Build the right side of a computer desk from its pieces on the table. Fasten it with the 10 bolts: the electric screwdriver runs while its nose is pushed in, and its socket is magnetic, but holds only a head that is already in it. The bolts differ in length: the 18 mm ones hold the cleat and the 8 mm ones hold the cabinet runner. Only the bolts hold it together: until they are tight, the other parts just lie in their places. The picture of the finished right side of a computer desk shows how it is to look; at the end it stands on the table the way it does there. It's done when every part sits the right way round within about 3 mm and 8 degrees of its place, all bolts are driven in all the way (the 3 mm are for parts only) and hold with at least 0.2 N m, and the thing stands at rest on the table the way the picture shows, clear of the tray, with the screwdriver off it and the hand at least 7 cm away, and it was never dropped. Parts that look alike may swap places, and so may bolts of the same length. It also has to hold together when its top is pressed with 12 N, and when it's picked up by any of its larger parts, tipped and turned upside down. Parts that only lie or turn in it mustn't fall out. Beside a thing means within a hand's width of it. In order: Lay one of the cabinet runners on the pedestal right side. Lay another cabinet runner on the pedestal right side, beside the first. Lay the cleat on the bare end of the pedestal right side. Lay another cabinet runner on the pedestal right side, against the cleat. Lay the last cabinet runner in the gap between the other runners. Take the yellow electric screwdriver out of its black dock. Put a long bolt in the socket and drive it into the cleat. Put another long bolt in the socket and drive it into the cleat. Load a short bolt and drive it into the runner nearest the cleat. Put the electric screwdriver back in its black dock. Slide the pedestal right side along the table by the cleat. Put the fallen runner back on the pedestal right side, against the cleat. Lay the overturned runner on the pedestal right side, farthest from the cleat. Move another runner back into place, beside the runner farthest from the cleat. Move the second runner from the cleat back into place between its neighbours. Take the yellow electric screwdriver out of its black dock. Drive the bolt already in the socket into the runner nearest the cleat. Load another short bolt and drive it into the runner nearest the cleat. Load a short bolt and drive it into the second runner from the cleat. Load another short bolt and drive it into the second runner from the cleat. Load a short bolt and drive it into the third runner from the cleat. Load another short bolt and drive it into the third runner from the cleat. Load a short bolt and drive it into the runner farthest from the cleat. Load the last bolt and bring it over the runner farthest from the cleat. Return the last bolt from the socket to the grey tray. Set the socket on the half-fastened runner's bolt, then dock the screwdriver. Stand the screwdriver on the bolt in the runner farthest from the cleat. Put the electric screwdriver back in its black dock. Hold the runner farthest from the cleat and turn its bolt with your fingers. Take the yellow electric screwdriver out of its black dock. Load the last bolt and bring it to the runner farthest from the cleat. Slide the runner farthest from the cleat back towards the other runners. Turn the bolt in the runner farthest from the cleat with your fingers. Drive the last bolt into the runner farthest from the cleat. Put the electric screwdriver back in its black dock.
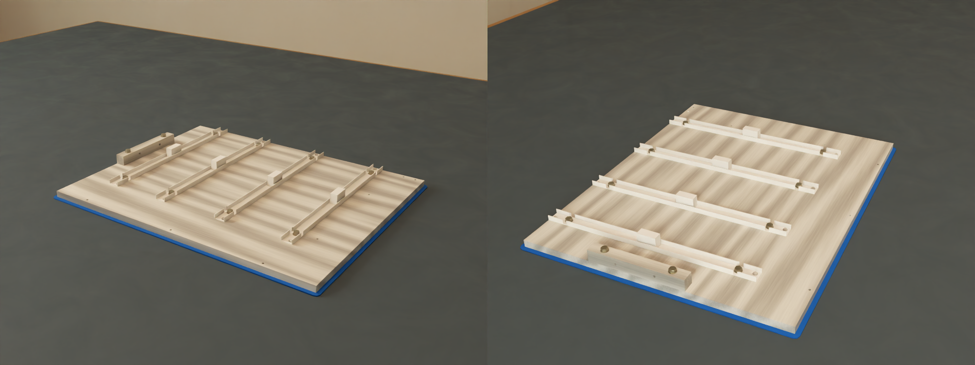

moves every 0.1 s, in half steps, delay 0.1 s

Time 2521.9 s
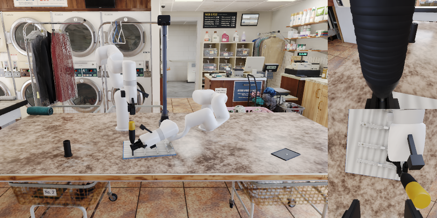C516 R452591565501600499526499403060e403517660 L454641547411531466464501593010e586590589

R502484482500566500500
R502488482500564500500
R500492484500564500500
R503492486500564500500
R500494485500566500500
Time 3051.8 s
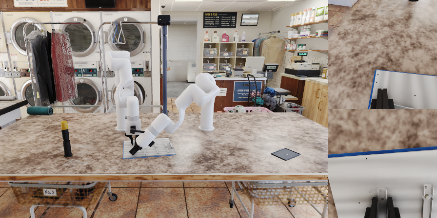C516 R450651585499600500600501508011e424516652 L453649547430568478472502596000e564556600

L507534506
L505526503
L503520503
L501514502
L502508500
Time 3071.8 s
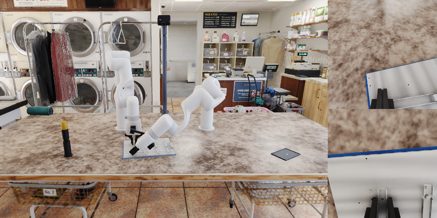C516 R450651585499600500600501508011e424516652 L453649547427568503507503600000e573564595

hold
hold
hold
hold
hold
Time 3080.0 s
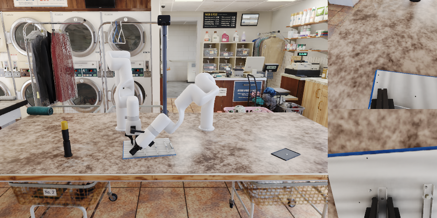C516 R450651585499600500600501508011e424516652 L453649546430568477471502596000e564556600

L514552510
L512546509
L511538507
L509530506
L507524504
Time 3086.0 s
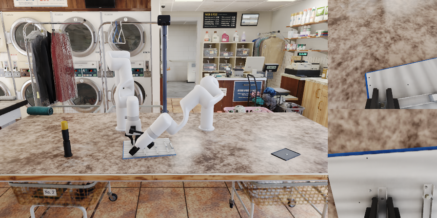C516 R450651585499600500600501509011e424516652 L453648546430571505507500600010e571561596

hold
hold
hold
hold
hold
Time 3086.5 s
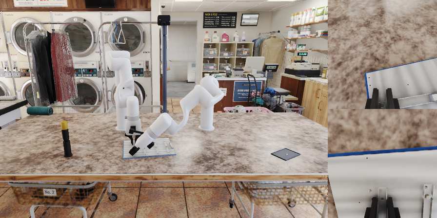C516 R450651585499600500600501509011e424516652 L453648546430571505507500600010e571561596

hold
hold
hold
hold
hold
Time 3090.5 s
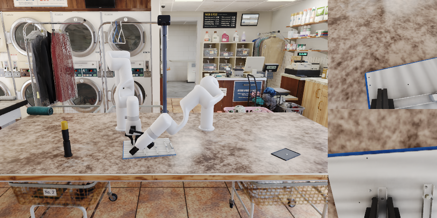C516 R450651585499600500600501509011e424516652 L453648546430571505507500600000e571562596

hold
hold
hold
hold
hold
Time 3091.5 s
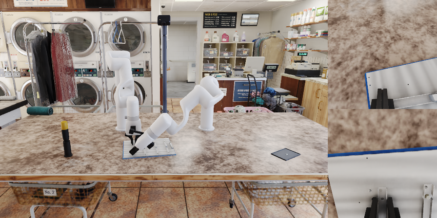C516 R450651585499600500600501509011e424516652 L453648546430571505507500600000e571562596

hold
hold
hold
hold
hold
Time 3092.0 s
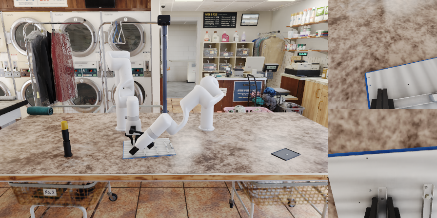C516 R450651585499600500600501509011e424516652 L453648546430571505507500600000e571562596

hold
hold
hold
hold
hold
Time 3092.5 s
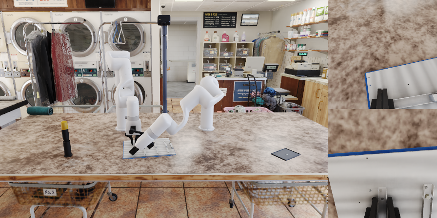C516 R450651585499600500600501509011e424516652 L453648546430571505507500600000e571562596

hold
hold
hold
hold
hold
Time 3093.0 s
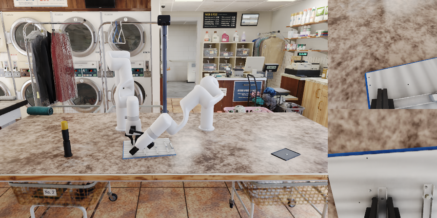C516 R450651585499600500600501509011e424516652 L453648546430571505507500600000e571562596

L500502500
hold
L500504500
L500506500
L500508500
L501510502
L503514503
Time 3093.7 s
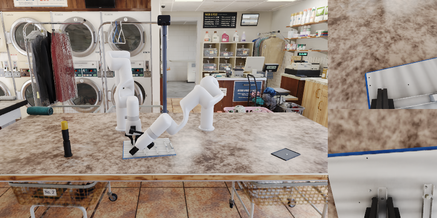C516 R450651585499600500600501509011e424516652 L453648546429571504507500600000e571562596

L505518503
L507524506
L509528506
L509534506
L510538509
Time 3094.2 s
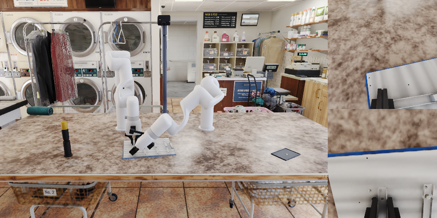C516 R450651585499600500600501509011e424516652 L453649546429570504507502600000e571562595

L512542509
L514548512
L514552512
L515556512
L515558512
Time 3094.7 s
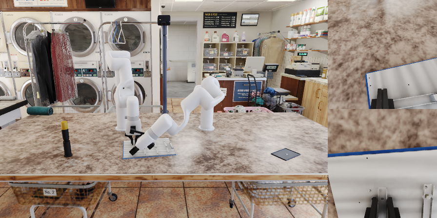C516 R450651585499600500600501509011e424516652 L453649546428569503506503600000e572563595

hold
hold
hold
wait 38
R494500500500498500500
R488500499500496500500 L515558512506498493500
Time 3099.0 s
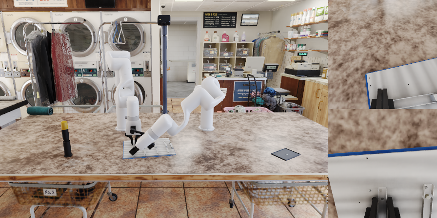C516 R450651585499600500600501509011e424516652 L453649547427569503506503600000e572563595

R484500498500494500500 L515558512506496493500
R486500497 L515558512506494491500
R492500498500500500500
R494500499 L515558512506496491500
R500502500500504500500 L515558512506496493500
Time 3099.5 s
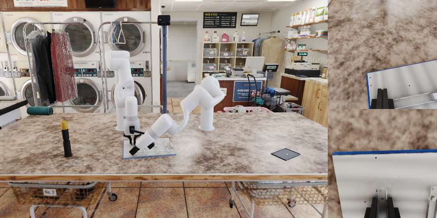C516 R448651585500600500599500513011e423516652 L453649546427569500503503600000e572562595

R506500501500506500500 L515558512506496493500
R512500501500506500500 L515558512506496491500
R512500501500506502500 L515558512506496491500
L515558512506496493500
R500500500 L515558512506496493500
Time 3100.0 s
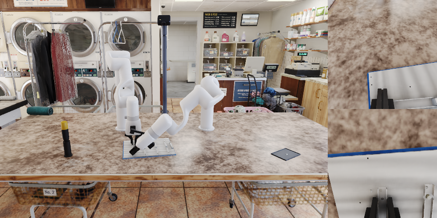C516 R450651585499600500600501508011e424516652 L453649546427568497499503600000e571561596

R494500499500496498500 L515558512506496491500
R490500499500494498500 L515558512506496491500
R486500499500496500500 L515558512506496493500
R488500499500498500500 L515558512506496493500
R492500498500500500500 L515558512506496491500
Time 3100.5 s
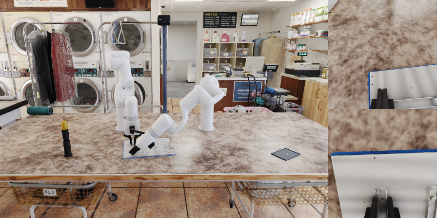C516 R448651585500600500599500513011e423516652 L453649546427568495495503600000e571561596

R496500499 L515558512506496491500
R500500500500504502500
R506500501 L517558513506496493500
R512500501500506500500
R512500501500506500500 L515558512508496492500
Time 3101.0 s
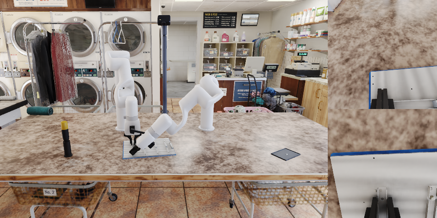C516 R449651585500600500599500511011e423516652 L453649546427568492492503600000e570560596

L515558512508494492500
hold
R496500499500496500500 L515558512506496491500
R490500499
R486500499500496500500 L515558512506496493500
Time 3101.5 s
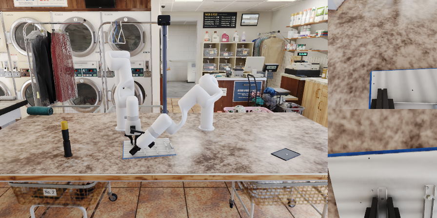C516 R449651585499600500599501510011e423516652 L453649546428568489488503599000e569559597

R486500499500496500500 L515558512506496493500
L515558512508494492500
R496502499
R500500500501504502500 L515558512506496493500
R506500500501506502500
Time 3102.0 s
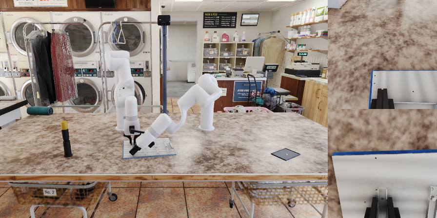C516 R448651585500600500599500513011e423516652 L453649546428568487484502599000e568558598

R512502501500506500500 L515558512506496491500
R512500501500506500500 L515558512508496492500
R508500500 L515558512508496494500
R502500500 L515558512508496494500
R494500499500496500500 L515558512506496491500
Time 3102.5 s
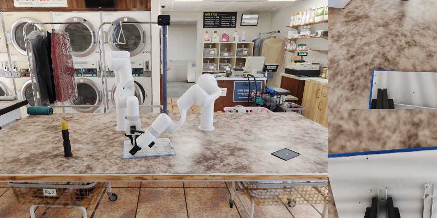C516 R450651585499600500600501508011e424516652 L453649546428568484480502598000e567558598

R490500498500494500500 L515558512506496491500
R488500497500496500500 L515558512508496494500
R488500497500498500500 L515558512508496494500
L515558512506496491500
L515558512506496491500
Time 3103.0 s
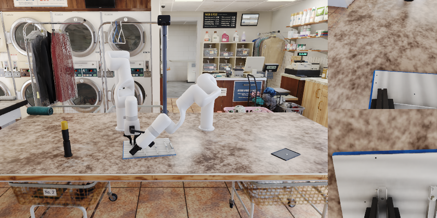C516 R448651585500600500599500513011e423516652 L453649546429568481477502597000e566558599

R500502498 L515558512508496494500
R506502500500506500500 L515558512508496494500
R512500501500506500500 L515558512508496492500
R512500501500506500500 L515558512506496491500
L515558512506494493500
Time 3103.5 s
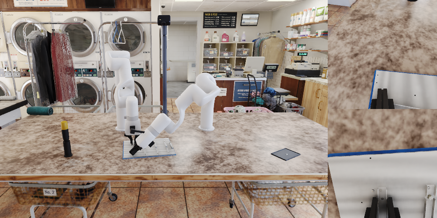C516 R450651585500600500600500509011e423516652 L453649546430568479473502596000e565557599

hold
L515558512508498492500
hold
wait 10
L514552510
L512544509
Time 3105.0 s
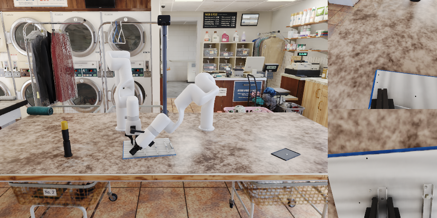C516 R450651585500600500600500508011e424516652 L453649546430568477471502596000e564556600

L511538507
L509530506
L507524506
L505518503
L503512503
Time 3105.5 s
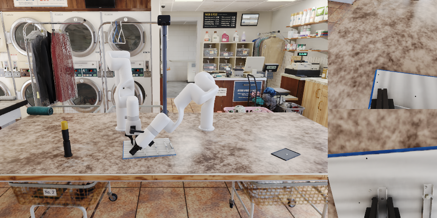C516 R450651585500600500600500508011e424516652 L453649546432570478471501596000e562555601

L501508502
L500504502
L500500500
hold
L500498500500500500514
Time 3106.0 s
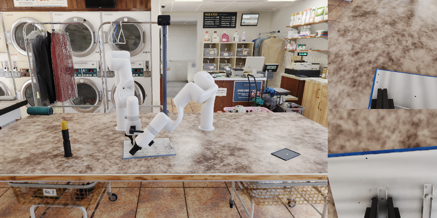C516 R450651585500600500600500508011e424516652 L453648546433571479471500596000e562554602

L500498502500510500504
L500496502500524500500
L500498498500530500500
L500498498500532500500
L500500502502534500500
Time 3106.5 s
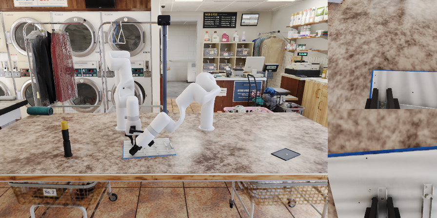C516 R450651585500600500600500508011e424516652 L453648547430571491487501599010e567557598

L501498496501532502500
L503500497500522502500
L500500500500510500500
hold
hold
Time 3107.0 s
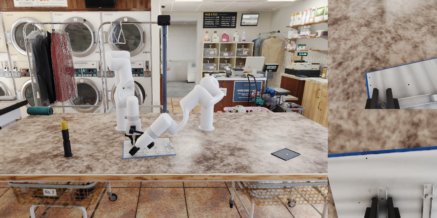C516 R450651585500600500600500508011e424516652 L453648546430571504507500600010e571561596

L502500499
hold
hold
hold
hold
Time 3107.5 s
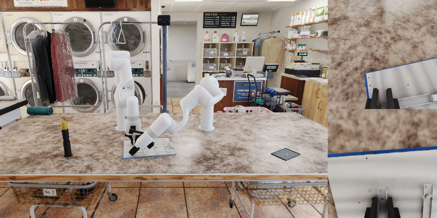C516 R450651585500600500600500508011e424516652 L453648547430571504507500600010e571561596

hold
hold
hold
hold
hold
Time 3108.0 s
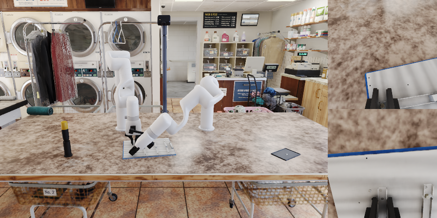C516 R450651585500600500600500508011e424516652 L453648546430571504507500600010e571561596

hold
hold
hold
hold
hold
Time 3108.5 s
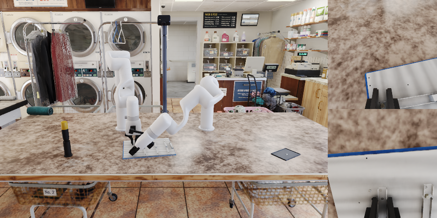C516 R450651585500600500600500508011e424516652 L453648546430571504507500600010e571561596

hold
hold
hold
hold
hold
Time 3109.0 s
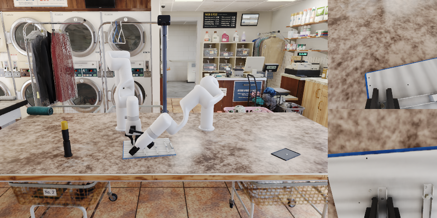C516 R450651585500600500600500508011e424516652 L453648546430571504507500600010e571561596

hold
hold
hold
hold
hold
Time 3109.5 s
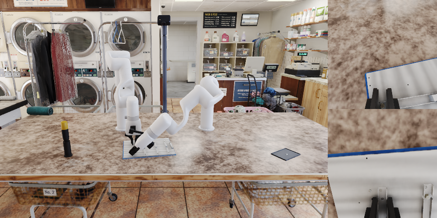C516 R450651585500600500600500508011e424516652 L453648546430571504507500600010e571561596

hold
hold
hold
hold
hold
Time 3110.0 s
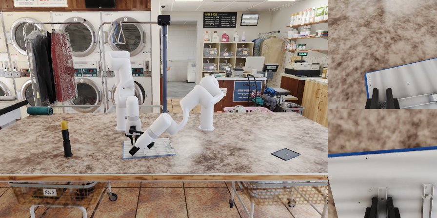C516 R450651585500600500600500508011e424516652 L453648546430571504507500600010e571561596

hold
hold
hold
hold
hold
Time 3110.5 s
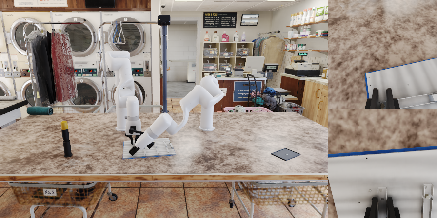C516 R450651585500600500600500508011e424516652 L453648546430571504507500600010e571561596

hold
hold
hold
hold
hold
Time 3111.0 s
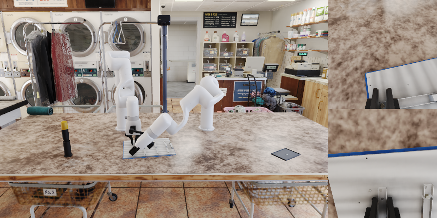C516 R450651585500600500600500508011e424516652 L453648546430571504507500600010e571561596

hold
hold
hold
hold
hold
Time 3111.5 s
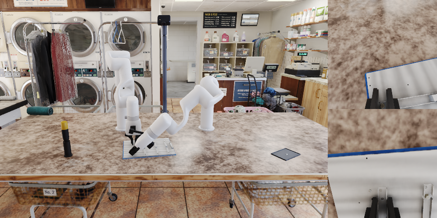C516 R450651585500600500600500508011e424516652 L453648546430571504507500600010e571561596

hold
hold
hold
hold
hold
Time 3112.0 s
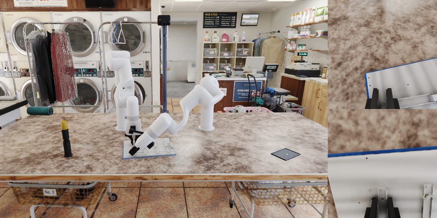C516 R450651585500600500600500508011e424516652 L453648546430571504507500600010e571561596

hold
hold
hold
hold
hold
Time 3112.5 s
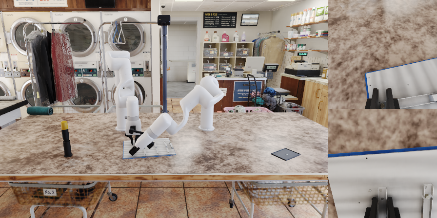C516 R450651585500600500600500508011e424516652 L453648546430571504507500600010e571561596

hold
hold
hold
hold
hold
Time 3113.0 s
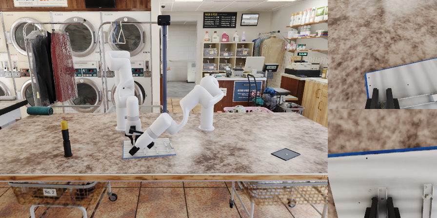C516 R450651585500600500600500508011e424516652 L453648546430571504507500600010e571561596

hold
hold
hold
hold
hold
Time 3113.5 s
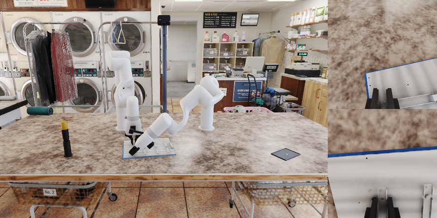C516 R450651585500600500600500508011e424516652 L453648546430571504507500600010e571561596

hold
hold
hold
hold
hold
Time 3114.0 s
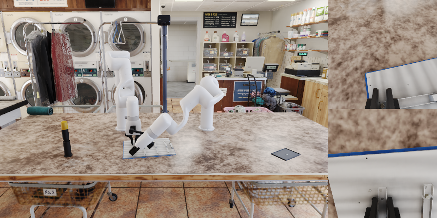C516 R450651585500600500600500508011e424516652 L453648546430571504507500600010e571561596

hold
hold
hold
hold
hold
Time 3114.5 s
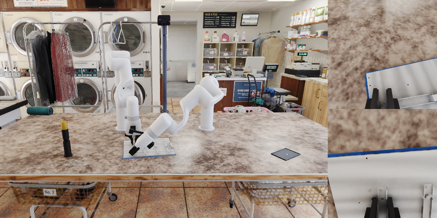C516 R450651585500600500600500508011e424516652 L453648546430571504507500600010e571561596

hold
hold
hold
hold
hold
